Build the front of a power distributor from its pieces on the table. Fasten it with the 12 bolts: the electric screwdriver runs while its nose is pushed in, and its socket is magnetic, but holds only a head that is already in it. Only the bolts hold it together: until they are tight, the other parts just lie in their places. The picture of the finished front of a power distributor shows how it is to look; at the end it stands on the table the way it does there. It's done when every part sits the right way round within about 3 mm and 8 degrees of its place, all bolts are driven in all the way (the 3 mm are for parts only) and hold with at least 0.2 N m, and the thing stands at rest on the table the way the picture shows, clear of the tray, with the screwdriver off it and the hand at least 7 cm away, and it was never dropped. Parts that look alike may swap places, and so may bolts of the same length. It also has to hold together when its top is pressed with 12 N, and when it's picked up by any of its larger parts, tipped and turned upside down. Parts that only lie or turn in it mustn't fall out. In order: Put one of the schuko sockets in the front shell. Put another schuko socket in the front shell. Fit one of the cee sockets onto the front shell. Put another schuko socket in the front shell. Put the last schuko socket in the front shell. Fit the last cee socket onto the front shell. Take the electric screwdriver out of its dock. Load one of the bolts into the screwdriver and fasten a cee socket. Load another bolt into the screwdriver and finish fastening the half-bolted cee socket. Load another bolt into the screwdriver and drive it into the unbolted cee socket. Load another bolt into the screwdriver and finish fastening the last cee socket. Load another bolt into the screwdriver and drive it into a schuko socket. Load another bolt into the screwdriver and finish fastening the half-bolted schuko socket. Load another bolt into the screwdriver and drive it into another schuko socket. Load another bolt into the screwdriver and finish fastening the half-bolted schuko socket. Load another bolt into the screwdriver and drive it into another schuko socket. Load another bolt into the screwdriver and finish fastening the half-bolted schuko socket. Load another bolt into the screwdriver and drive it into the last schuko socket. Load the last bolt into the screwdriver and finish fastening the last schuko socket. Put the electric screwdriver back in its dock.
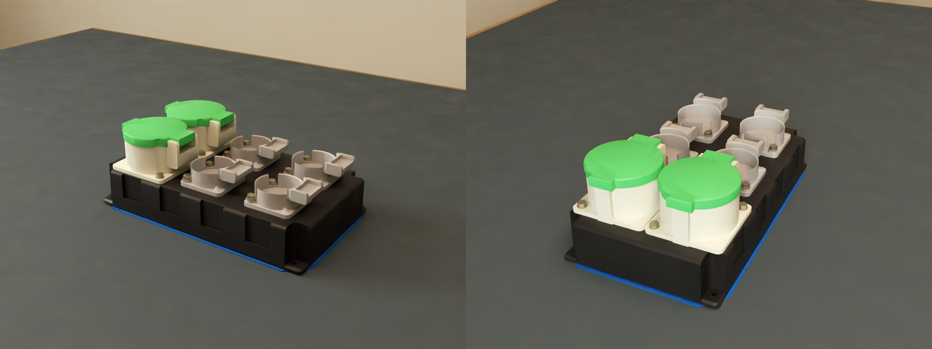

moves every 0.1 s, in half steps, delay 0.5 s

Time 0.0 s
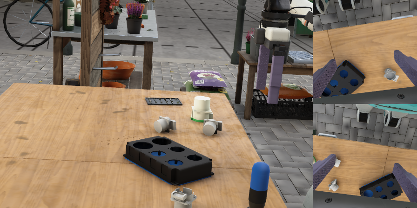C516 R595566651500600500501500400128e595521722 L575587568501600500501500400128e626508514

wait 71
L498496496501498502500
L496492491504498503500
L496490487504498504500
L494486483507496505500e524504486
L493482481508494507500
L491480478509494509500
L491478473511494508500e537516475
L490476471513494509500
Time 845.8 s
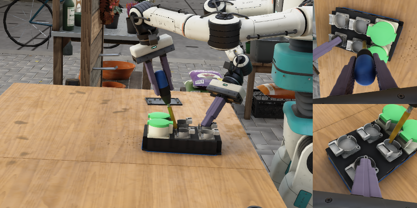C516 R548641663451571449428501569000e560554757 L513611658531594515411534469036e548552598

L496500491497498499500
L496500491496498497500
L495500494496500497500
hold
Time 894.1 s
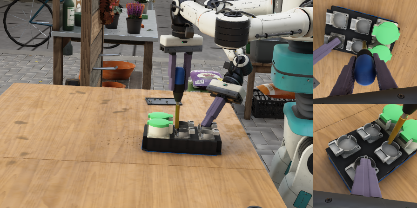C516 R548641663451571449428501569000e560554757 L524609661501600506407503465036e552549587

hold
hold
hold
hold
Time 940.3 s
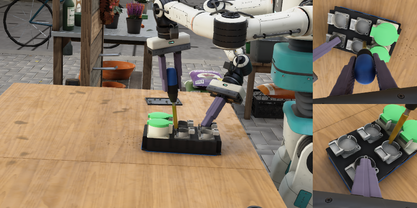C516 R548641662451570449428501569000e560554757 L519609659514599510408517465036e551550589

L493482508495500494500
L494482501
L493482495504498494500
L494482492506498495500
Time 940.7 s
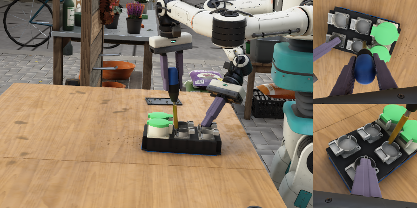C516 R548641662451570449428501569000e560554757 L520609660512599506408514464036e550549591

L495482494
L494482496504498494500
L494482496
hold
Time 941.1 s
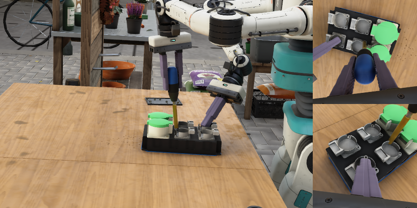C516 R548641662451570449428501569000e560554757 L520609661513599503407513464036e548549594

L495482498502500495500
hold
hold
hold
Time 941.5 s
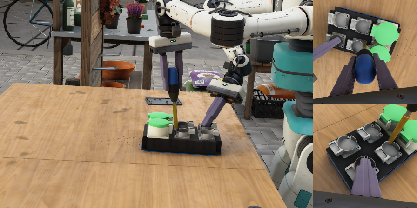C516 R548641662451570449428501569000e560554757 L520609660512599505408513464036e549549592

hold
hold
hold
hold
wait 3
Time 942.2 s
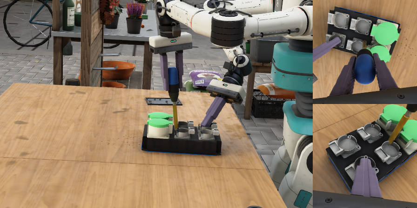C516 R548641662451570449428501569000e560554757 L520609660512599505407513464036e550549592

hold
hold
hold
hold
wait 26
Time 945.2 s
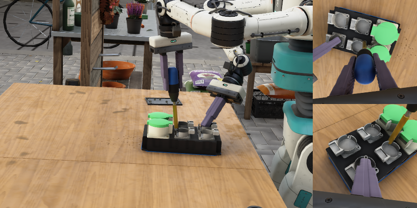C516 R548641662451570449428501569000e560554757 L520609660512599505407513464036e550549592

hold
hold
hold
hold
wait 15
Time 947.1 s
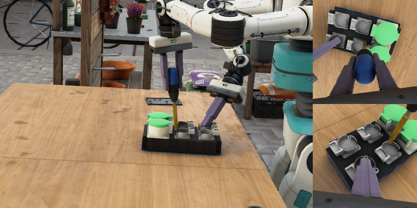C516 R548641662451570449428501569000e560554757 L520609660512599505407513464036e550549592

hold
hold
hold
hold
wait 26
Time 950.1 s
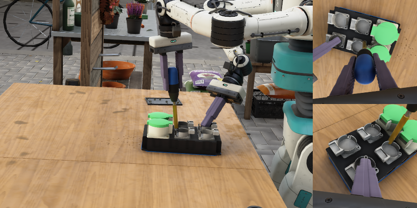C516 R548641662451570449428501569000e560554757 L520609660512599505407513464036e550549592

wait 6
L495484498
L495490498504498494500
L495492498
hold
hold
hold
hold
hold
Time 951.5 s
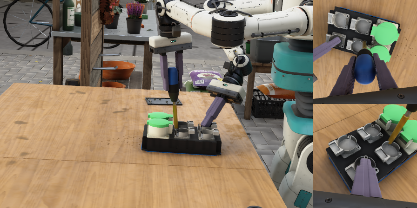C516 R548641662451570449428500569000e560554757 L520609660512599506408513464036e550549592

hold
hold
hold
hold
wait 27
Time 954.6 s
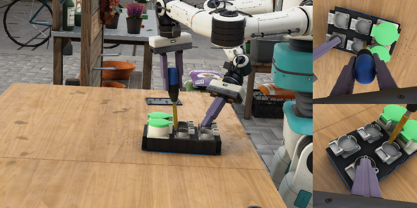C516 R548641662451570449428500569000e560554757 L520609660512599506408514464036e550549592

hold
hold
hold
hold
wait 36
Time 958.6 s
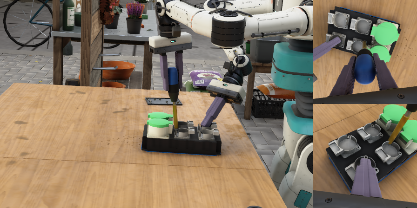C516 R548641662451570449428500569000e560554757 L520609660512599506408514464036e550549592

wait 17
L497494499
L499494498503500496500
L502496499502500499500e501492497
L503496501500500500500
L503498501500500500500
hold
L500498500
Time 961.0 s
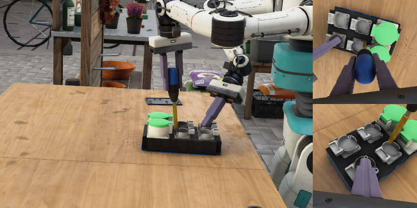C516 R548641662451570449428500569000e560554757 L520609660512599506408513464036e550549592

hold
L500498500501500497500
hold
hold
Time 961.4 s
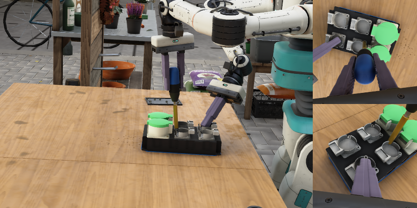C516 R548641662451570449428500569000e560554757 L521609661510599505407511464036e550548591

hold
hold
hold
hold
